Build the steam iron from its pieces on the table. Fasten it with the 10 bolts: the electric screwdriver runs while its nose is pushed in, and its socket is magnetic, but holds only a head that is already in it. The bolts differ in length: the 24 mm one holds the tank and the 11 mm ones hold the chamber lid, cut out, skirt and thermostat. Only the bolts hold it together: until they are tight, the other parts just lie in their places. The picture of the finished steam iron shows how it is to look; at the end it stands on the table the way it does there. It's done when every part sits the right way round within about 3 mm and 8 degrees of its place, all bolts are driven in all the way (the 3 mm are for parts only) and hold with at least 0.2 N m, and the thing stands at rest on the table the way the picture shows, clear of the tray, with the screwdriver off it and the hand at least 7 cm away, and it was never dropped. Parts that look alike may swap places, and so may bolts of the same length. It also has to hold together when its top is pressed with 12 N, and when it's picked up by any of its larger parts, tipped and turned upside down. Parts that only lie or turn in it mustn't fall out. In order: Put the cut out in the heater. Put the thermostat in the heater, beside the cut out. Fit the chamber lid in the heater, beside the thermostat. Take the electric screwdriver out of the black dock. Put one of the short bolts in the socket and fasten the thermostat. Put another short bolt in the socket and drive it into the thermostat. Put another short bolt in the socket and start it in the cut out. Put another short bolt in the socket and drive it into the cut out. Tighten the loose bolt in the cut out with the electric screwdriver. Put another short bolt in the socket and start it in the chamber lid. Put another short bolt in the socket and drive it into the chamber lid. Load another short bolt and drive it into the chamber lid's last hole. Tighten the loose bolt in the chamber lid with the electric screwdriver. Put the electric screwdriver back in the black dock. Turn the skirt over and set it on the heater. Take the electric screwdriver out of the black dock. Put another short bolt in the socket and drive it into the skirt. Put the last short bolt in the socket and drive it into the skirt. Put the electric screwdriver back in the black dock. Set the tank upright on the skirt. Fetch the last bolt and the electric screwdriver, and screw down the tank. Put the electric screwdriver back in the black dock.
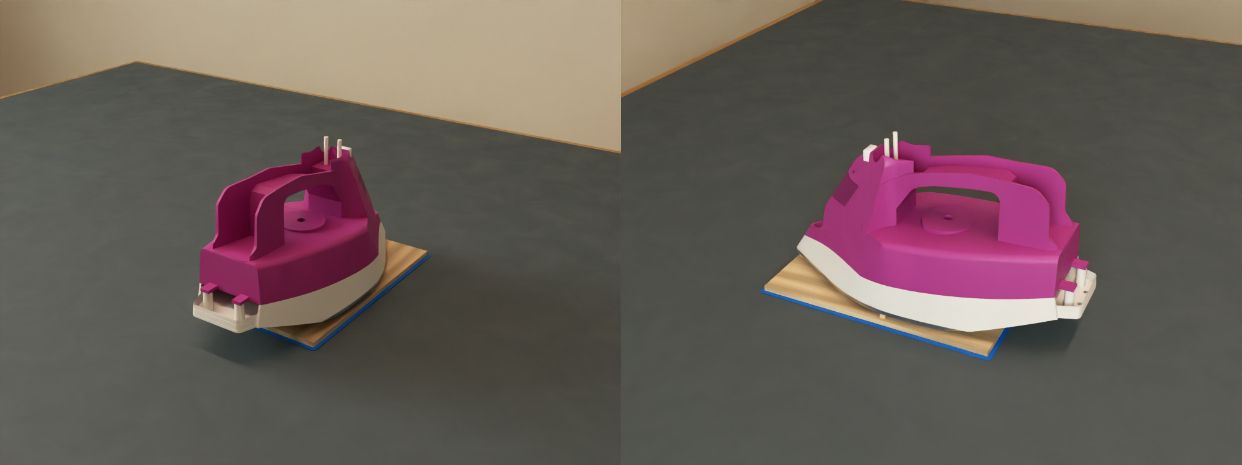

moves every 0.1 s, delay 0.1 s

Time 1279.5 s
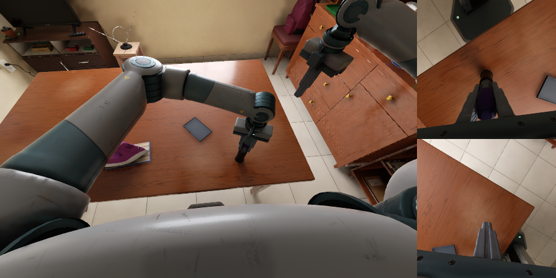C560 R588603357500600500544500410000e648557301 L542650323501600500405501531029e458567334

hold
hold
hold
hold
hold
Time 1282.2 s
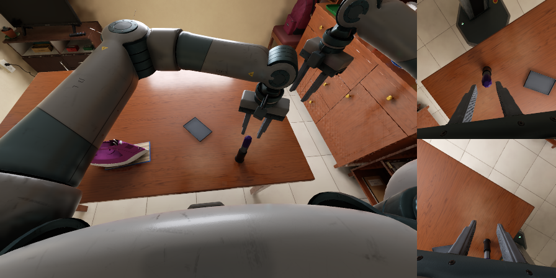C560 R588603357500600500544500410050e648557301 L542619323501600499405501531046e457548336

hold
hold
hold
hold
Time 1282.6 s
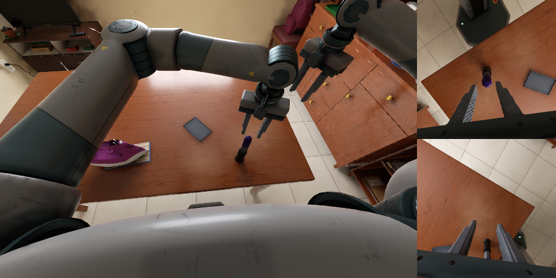C560 R588603357500600500544500410050e648557301 L542618323501600499405501531046e457548336

hold
hold
hold
hold
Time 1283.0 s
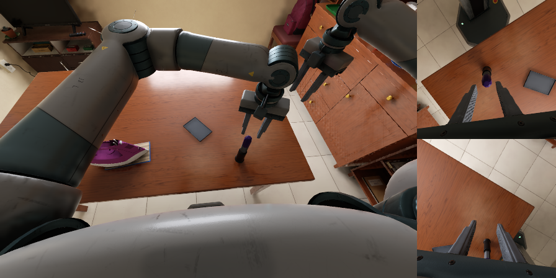C560 R588603357500600500544500410050e648557301 L542618323501600499405501531046e457548336

done
